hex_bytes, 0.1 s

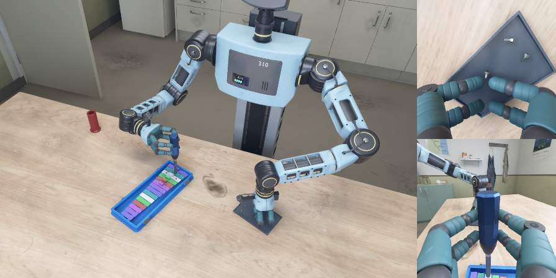R -100 797 849, 83 4 -56, -56 0 -83, 21, tips 19 -17 128, 19 20 131, -19 21 131, -19 -17 129. L 216 978 687, 6 100 1, -10 0 99, 4, tips 19 10 109, 19 -10 109, -19 -10 109, -19 10 109. Base. Camera 987, 2 67 74, 100 -3 0

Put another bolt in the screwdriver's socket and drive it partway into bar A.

800800800800800800F1F8008008008008008008008008008008008008007FF81B808800872F60800800800800800800800800800800800800800800800
